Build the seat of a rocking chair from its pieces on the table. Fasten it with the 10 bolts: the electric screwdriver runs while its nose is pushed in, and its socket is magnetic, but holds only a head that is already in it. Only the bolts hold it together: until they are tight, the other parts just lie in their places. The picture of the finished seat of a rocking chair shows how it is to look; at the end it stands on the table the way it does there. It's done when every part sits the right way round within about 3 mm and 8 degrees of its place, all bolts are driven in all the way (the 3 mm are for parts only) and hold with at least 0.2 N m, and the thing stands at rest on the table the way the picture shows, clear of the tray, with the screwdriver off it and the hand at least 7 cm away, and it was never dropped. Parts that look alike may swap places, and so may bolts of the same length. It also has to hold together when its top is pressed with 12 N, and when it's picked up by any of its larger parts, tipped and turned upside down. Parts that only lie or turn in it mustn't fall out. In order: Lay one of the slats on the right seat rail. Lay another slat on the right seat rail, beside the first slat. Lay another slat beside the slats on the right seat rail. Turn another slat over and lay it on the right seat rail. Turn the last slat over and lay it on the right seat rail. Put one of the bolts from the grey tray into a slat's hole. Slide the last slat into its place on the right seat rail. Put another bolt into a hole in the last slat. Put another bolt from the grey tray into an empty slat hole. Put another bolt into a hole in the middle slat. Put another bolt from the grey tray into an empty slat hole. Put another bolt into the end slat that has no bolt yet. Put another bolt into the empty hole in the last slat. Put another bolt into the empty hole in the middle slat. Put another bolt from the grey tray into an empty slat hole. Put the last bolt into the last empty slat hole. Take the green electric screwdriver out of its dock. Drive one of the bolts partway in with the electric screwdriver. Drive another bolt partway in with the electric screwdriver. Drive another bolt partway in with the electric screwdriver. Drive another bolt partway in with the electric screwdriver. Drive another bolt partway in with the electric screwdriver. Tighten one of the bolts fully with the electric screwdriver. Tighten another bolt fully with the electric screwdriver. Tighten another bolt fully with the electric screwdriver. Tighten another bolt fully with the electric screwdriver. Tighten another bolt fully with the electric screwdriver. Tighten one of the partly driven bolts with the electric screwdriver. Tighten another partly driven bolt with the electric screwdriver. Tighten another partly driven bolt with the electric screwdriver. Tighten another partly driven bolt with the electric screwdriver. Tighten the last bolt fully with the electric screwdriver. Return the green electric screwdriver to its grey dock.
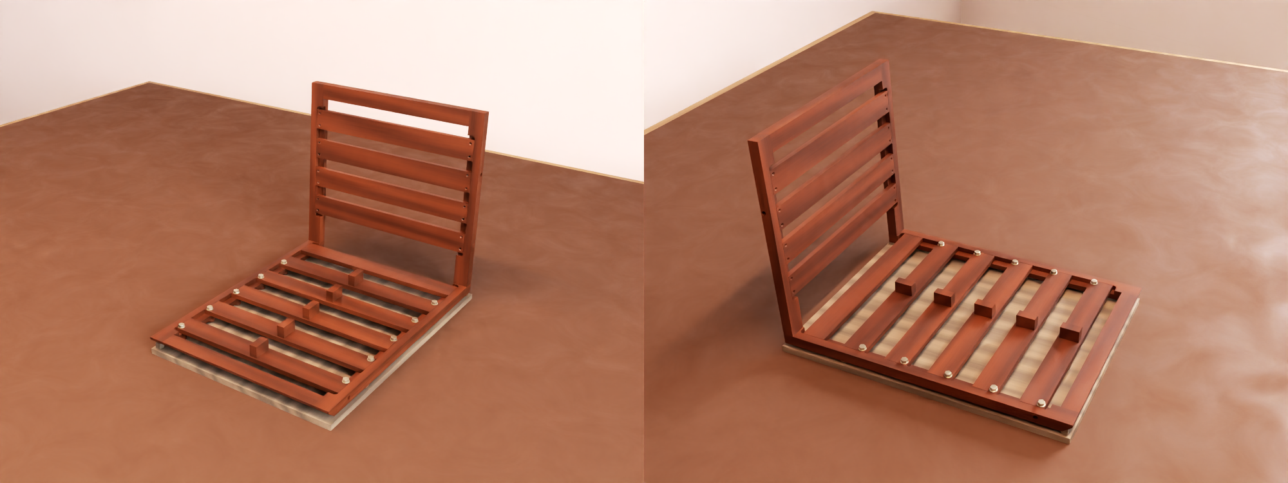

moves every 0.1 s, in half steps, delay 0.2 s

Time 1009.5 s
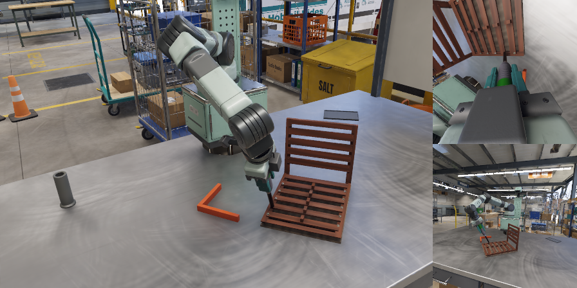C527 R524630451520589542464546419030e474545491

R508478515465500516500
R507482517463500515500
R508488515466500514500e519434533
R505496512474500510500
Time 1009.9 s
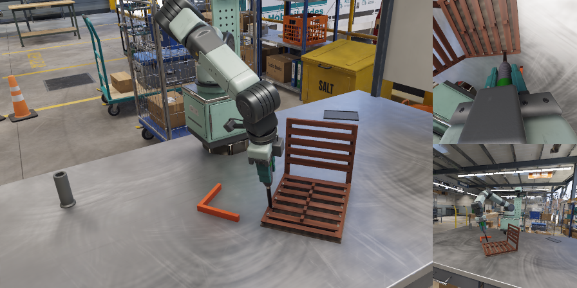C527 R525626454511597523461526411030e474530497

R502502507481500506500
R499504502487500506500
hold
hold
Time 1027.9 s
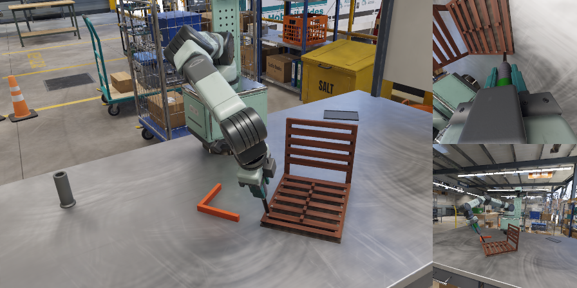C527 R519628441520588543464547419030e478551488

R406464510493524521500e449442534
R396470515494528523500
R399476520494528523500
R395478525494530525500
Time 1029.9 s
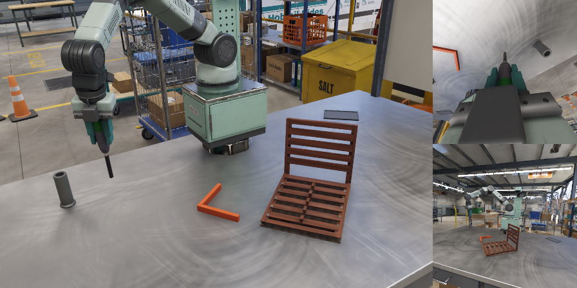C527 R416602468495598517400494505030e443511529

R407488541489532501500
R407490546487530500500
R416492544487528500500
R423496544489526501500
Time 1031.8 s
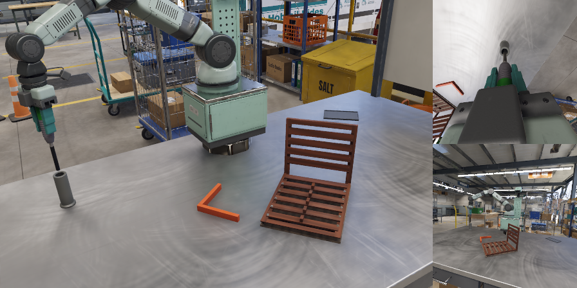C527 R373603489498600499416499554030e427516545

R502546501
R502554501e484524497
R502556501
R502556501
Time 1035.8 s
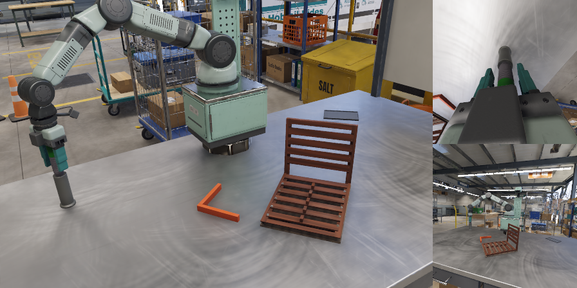C527 R373632489499600499416500554059e419530541

R500466500
R501456498
R501448498
R500442500
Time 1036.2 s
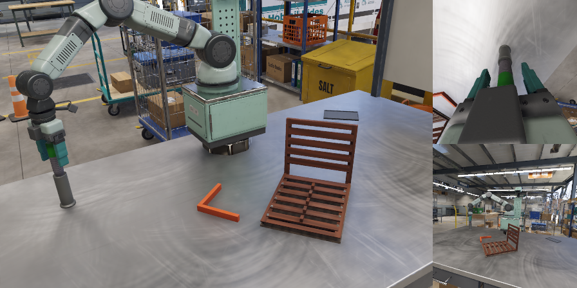C527 R373626489499600499416500554071e421528542

R501438498
R501440498
R500448500
R500456500
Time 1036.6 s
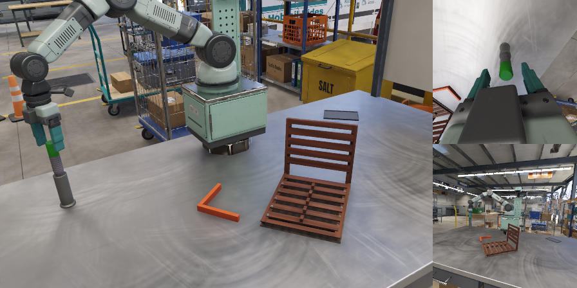C527 R373613488499600499416500554071e424522543

R500464500
R500474500
R500488500
R500496500
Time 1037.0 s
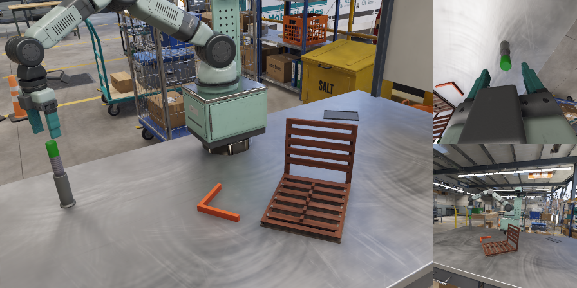C527 R373604488499600499416500554071e426517544

hold
hold
hold
hold
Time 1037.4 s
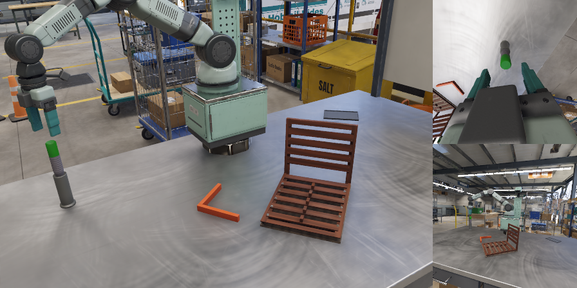C527 R373603488499600499416500554071e427517544

hold
hold
hold
hold
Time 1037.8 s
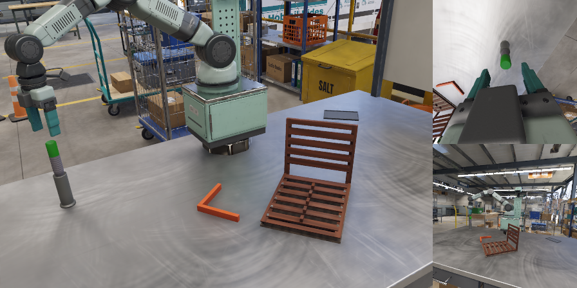C527 R373603488499600499416500554071e427517544

hold
hold
hold
hold
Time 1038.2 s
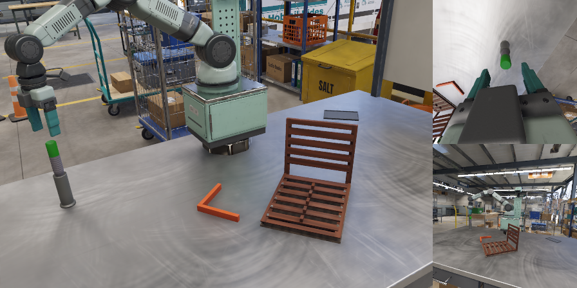C527 R373603488499600499416500554071e427517544

done
